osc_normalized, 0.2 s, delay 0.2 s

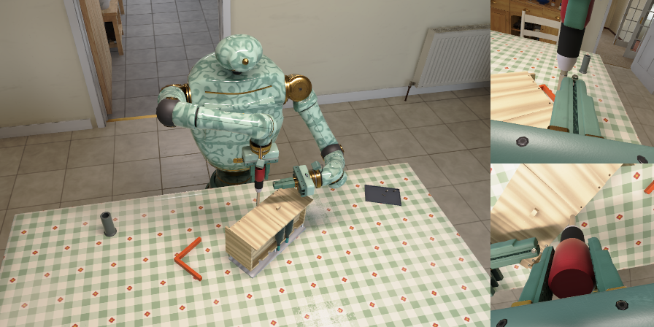R 480 5 332, 0 0 -100, 1 -100 0, 35. L 468 72 268, 0 -100 -6, -100 0 0, 2. Base. Camera 1487 -243 1318, -73 14 -67, 18 98 1

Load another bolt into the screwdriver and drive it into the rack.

[0.000, 0.002, -0.002, 0.000, 0.000, 0.000, 1.00, 0.000, 0.000, 0.000, 0.000, 0.000, 0.000, 0.99, 0.000, 0.000, 0.000]
